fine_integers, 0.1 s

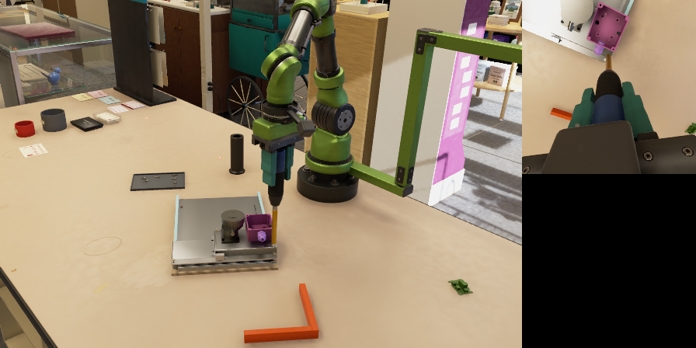R 351 159 210, -1 -1 -100, -100 0 1, 32. Camera 991 820 658, -60 -67 -44, -75 66 2
35129,15942,21027,22096,-22148,87,3174

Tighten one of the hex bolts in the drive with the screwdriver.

35127,15938,20627,22118,-22171,56,0
